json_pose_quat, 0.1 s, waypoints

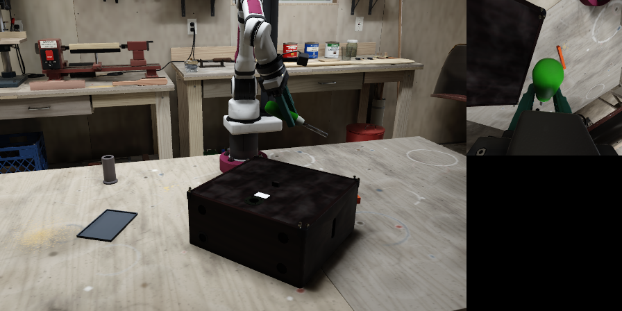R 343 31 271, -13 45 -89, -77 52 37, 29. Camera 1333 -389 553, -91 24 -34, 26 97 0
{"arm": {"position": [0.343, 0.031, 0.271], "rotation": [0.044, -0.430, 0.870, 0.235], "gripper": 0.029}}

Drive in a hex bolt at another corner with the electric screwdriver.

{"arm": {"position": [0.363, 0.047, 0.271], "rotation": [0.138, -0.613, 0.757, 0.179], "gripper": 0.000}}
